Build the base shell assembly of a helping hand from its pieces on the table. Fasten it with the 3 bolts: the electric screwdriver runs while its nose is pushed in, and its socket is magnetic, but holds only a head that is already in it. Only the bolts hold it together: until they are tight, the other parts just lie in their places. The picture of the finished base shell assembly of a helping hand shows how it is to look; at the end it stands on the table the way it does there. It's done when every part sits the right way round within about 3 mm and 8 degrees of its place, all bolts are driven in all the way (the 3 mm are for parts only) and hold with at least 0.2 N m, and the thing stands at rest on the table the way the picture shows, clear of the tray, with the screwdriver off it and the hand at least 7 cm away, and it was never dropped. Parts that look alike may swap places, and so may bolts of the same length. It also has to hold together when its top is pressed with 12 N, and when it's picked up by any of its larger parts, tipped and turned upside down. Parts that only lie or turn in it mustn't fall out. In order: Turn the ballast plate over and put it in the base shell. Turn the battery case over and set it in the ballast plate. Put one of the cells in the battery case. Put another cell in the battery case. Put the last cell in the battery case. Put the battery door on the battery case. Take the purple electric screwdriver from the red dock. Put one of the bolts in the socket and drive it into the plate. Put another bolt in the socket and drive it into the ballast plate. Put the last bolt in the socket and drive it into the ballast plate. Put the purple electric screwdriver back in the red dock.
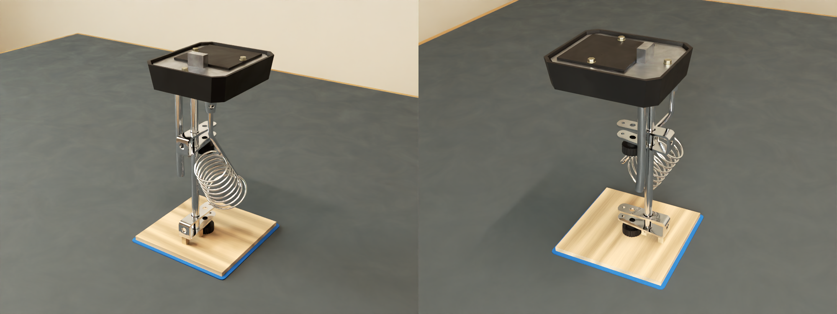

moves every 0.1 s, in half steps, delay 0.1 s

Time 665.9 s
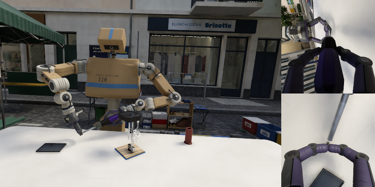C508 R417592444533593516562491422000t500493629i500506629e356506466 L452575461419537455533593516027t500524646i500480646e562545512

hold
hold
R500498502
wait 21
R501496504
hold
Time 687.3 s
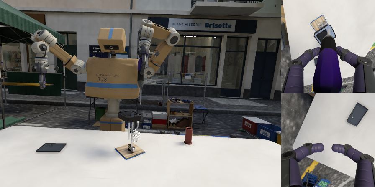C508 R358530455500600501547501412014t500484630i500515631e329449500 L504499440494595470517471406027t500523645i500480646e548436499

L510496506
L503496503
hold
hold
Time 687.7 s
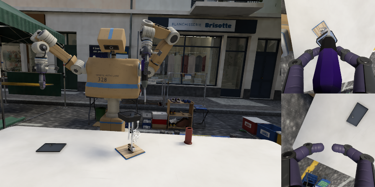C508 R358530455500600501547501412014t500484630i500515631e329449500 L507500441496595471514471405027t500523645i500480646e548436500

hold
hold
B500493500
B500478500
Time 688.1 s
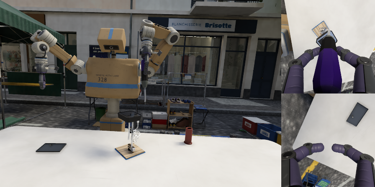C508 R358530455500600501547501412014t500484630i500515631e329449500 L506500441497595471514471405027t500523645i500480646e548436500

L493494504500500498500 B501465500
B501459500
B501463500
B500475500
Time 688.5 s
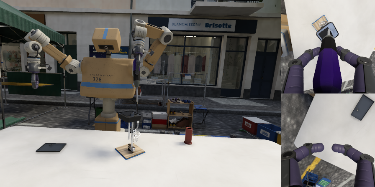C508 R344530455501600501547501412014t500484630i500515631e315449500 L493499441497596470513471405027t500523645i500480646e534435500

hold
hold
hold
hold
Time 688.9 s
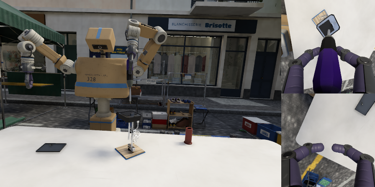C508 R339529456500600501547501412014t500484630i500515631e310449500 L488500442497595470514471405027t500523645i500480646e529436500

hold
hold
hold
hold
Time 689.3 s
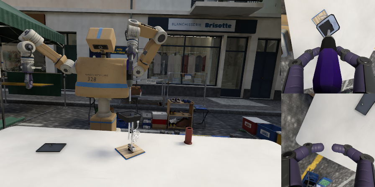C508 R338530455501600501547501412014t500484630i500515631e309449500 L486500442497596471513471405027t500523645i500480646e528436500

R503496503
hold
hold
hold
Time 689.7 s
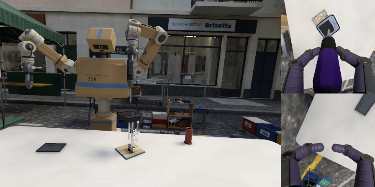C508 R338530456500600501547501412014t500484630i500515631e309449500 L487500442497596470514471405027t500523645i500480646e528436500

R500498502
hold
hold
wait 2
L501500504
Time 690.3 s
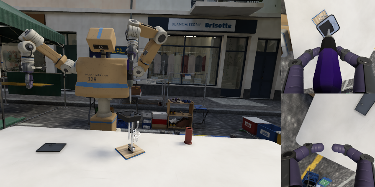C508 R338530455500600501547501412014t500484630i500515631e309449500 L487500442497596470514471405027t500523645i500480646e528436500

L501508504
L501514504
L503516503i500536480
L503510503502500500500
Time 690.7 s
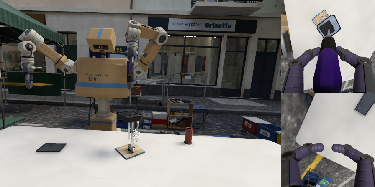C508 R338530455500600501547501412014t500484630i500515631e309449500 L487503442497596471514471405027t500523645i500480646e529437499

L501502504
hold
hold
hold
hold
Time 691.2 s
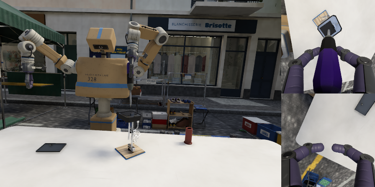C508 R338530455500600501547501412014t500484630i500515631e309449500 L487504442497596471514472405027t500523645i500480646e529437498

hold
hold
hold
hold
hold
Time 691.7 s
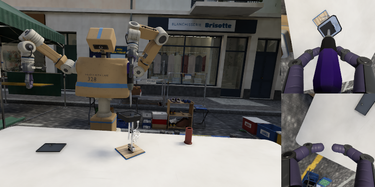C508 R338530455500600501547501412014t500484630i500515631e309449500 L487504442497596471514472405027t500523645i500480646e529437498

hold
hold
hold
hold
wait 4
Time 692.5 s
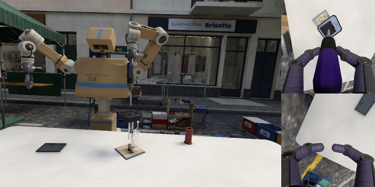C508 R338530455500600501547501412014t500484630i500515631e309449500 L487504442497596471514472405027t500523645i500480646e529437498

hold
hold
hold
hold
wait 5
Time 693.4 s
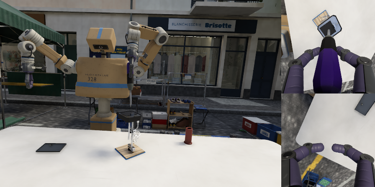C508 R338530455500600501547501412014t500484630i500515631e309449500 L487504442497596471514472405027t500523645i500480646e529437498

hold
hold
hold
hold
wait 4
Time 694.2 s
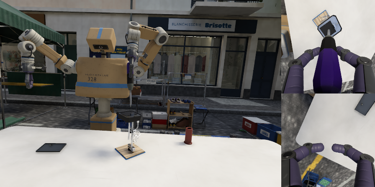C508 R338530455500600501547501412014t500484630i500515631e309449500 L487504442497596471514472405027t500523645i500480646e529437498

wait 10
L498496500
L493498496499500502500
L486502487
L480508480501502504500
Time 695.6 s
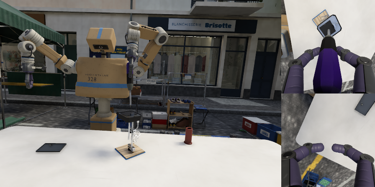C508 R338530456500600501547501412014t500484630i500515631e309449500 L486505441496596471514472405027t500523645i500480646e528438497

L478514479501502504500
L479516483499500504500
L485516489
L493510498
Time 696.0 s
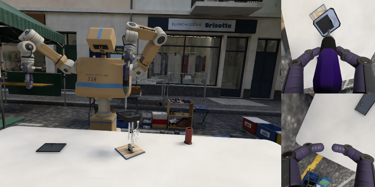C508 R338530455500600501547501412014t500484630i500515631e309449500 L482508436494596472514473405027t500523645i500480646e526439493

L499506502
hold
hold
hold
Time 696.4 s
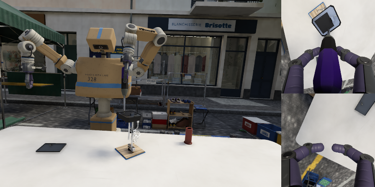C508 R338530456500600501547501412014t500484630i500515631e309449500 L481511435494596471514473405027t500523645i500480646e526440491

hold
hold
hold
hold
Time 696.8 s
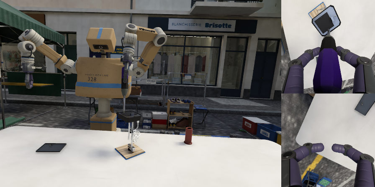C508 R338530455500600501547501412014t500484630i500515631e309449500 L481511435494596471514472405027t500523645i500480646e526440491

Li500537480
hold
hold
hold
hold
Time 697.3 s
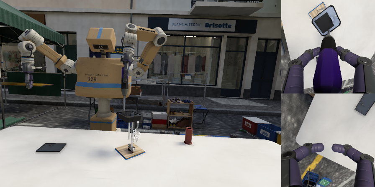C508 R338530455500600501547501412014t500484630i500515631e309449500 L481511435494596471514472405027t500523645i500480646e526440491

hold
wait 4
Lt500475490
hold
hold
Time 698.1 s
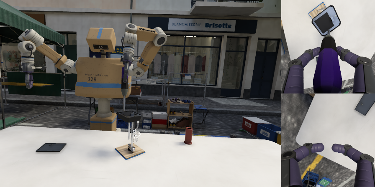C508 R338530455500600501547501412014t500484630i500515631e309449500 L481511435494596471514472405027t500523645i500480646e526440491

hold
Lt500475489
hold
hold
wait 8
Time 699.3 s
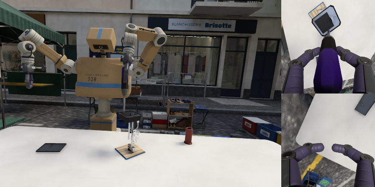C508 R338530455500600501547501412014t500484630i500515631e309449500 L481511435494596471514472405027t500523646i500480646e526440491

hold
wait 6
L500496502
L500498502
L501500504
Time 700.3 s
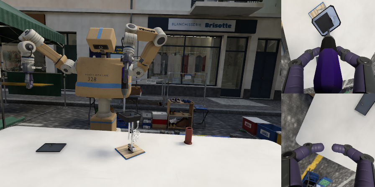C508 R338530455500600501547501412014t500484630i500515631e309449500 L481511435494596471514472405027t500523646i500480646e526440491

L499500504
hold
L500498502
hold
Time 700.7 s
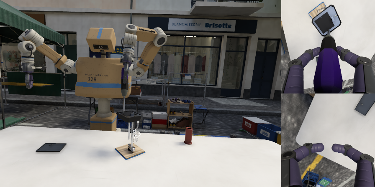C508 R338530455500600501547501412014t500484630i500515631e309449500 L481511435494596471514472405027t500523646i500480646e526441491

L501500504
L501500504
hold
L501498504
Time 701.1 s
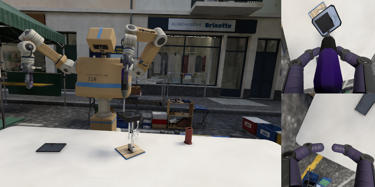C508 R338530455500600501547501412014t500484630i500515631e309449500 L481512435494596471514472405027t500523646i500480646e527441490

L501500504
hold
L500498502
L500496502i500537479
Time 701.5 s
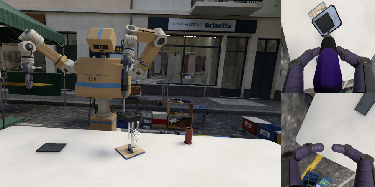C508 R338530456500600501547501412014t500484630i500515631e309449500 L481513435494596471514472405027t500523646i500480646e527441490

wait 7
L501496504
L501496506
L501494504500502502500
L500494500504502501500
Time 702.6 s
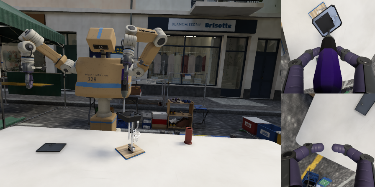C508 R338530455500600501547501412014t500484630i500515631e309449500 L481513436493596471514472405027t500523646i500480646e527441490

L500494494509500502500
L502492485511500501500
L503490481513500503500
L503490481515500502500
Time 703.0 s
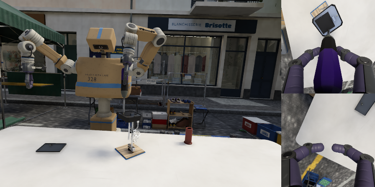C508 R338530455500600501547501412014t500484630i500515631e309449500 L481512433492597478513480403027t500523646i500480646e525442489

L504492483513500501500
L503492487509500502500
L502494493504500501500
hold
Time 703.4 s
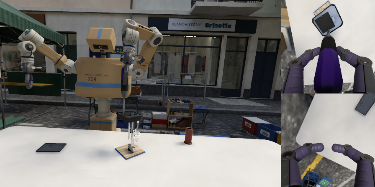C508 R338530455500600501547501412014t500484630i500515631e309449500 L481512429490599487514489402027t500523646i500480646e519442485

hold
hold
hold
hold
hold
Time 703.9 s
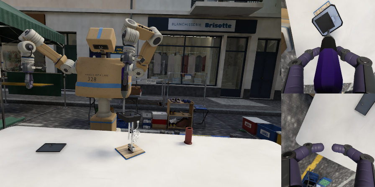C508 R338530455500600501547501412014t500484630i500515631e309449500 L482512429491599487514489402027t500523646i500480646e518442484

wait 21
L500494502
L501494498504500501500
L502496493506500500500
L502496491506498500500
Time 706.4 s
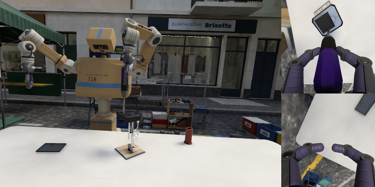C508 R338530456500600501547501412014t500484630i500515631e309449500 L482512428490599490514491401027t500523646i500480646e517442484

L502496491506498500500
L504496491506500500500
L502494491506500500500
L502494491506500500500
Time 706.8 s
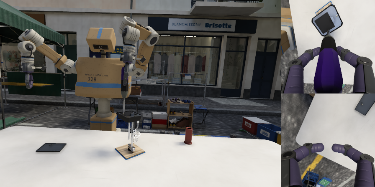C508 R338530455500600501547501412014t500484630i500515631e309449500 L482512425490599495514496401027t500523646i500480646e512443481

L502496491506500500500
L502496493504500501500
hold
L501498504500500500500
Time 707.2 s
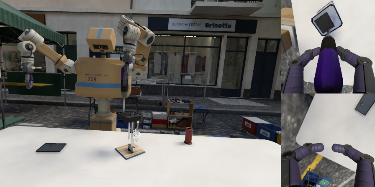C508 R338530455500600501547501412014t500484630i500515631e309449500 L482512423490599499514500401027t500523646i500480646e506444479

hold
L501500504
hold
L501498504
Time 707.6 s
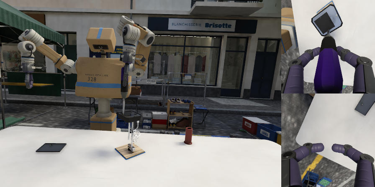C508 R338530456500600501547501412014t500484630i500515631e309449500 L482512423490599499514501401027t500523646i500480646e505444479

L501498504
L501500504
hold
L501496504
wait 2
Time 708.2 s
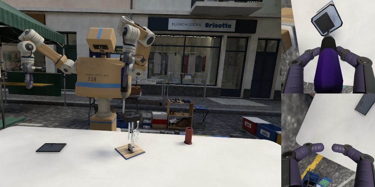C508 R338530456500600501547501412014t500484630i500515631e309449500 L482512423490599499514501401027t500523646i500480646e506444478

hold
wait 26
L501498506
L501502506
L501504504
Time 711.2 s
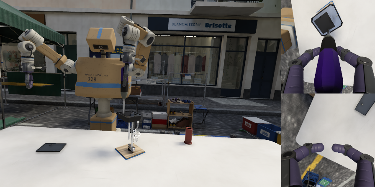C508 R338530455500600501547501412014t500484630i500515631e309449500 L482512423490599499514500401027t500523646i500480646e506444479

hold
L503504503
L503506503i500536480
Lt500475490
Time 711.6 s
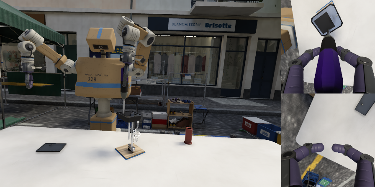C508 R338530456501600501547501412014t500484630i500515631e309449500 L482513423490599499514500401026t500523646i500480645e506444478

hold
L501504504
L501506504
hold
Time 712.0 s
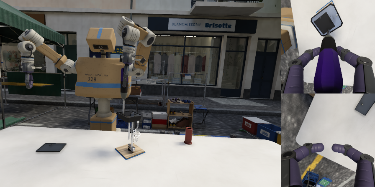C508 R338530456501600501547501412014t500484630i500515631e309449500 L482513423490599499514500401026t500523646i500480645e506444478

hold
hold
L505506503
hold
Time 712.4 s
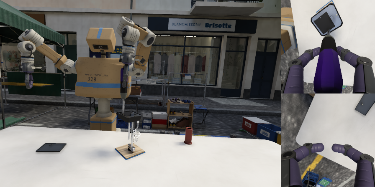C508 R338530456501600501547501412014t500484630i500515631e309449500 L481513423490599499514500401027t500523646i500480645e507444478

hold
L505506505
hold
hold
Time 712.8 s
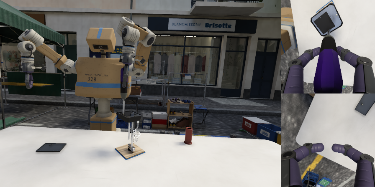C508 R338530456501600501547501412014t500484630i500515631e309449500 L482514423490599499514500401027t500523646i500480645e507445478

hold
hold
L505506503
hold
